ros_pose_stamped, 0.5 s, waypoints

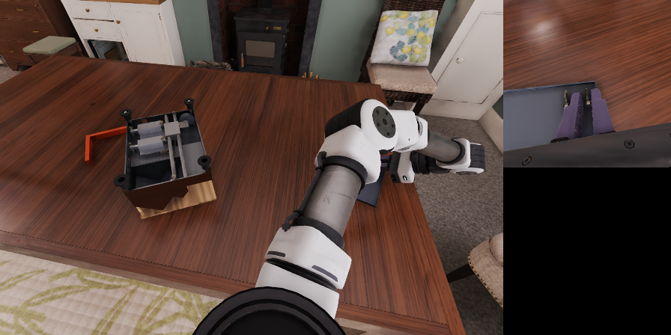R 787 -239 20, 31 76 -57, 95 -28 14, 13. Base. Head 11 48. Camera 247 15 543, 66 13 -74, 19 -98 0
pose: {position: {x: 0.7870, y: -0.2394, z: 0.0204}, orientation: {x: -0.691, y: -0.554, z: -0.405, w: 0.225}}
gripper: {position: 0.0130}
base: {forward: 0.0000, left: 0.0000, turn_left: 0.000}
head: {pan: 0.189, tilt: 0.839}

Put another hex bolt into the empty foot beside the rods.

pose: {position: {x: 0.7866, y: -0.2386, z: 0.0205}, orientation: {x: -0.692, y: -0.553, z: -0.406, w: 0.225}}
gripper: {position: 0.0000}
base: {forward: 0.0000, left: -0.0001, turn_left: 0.000}
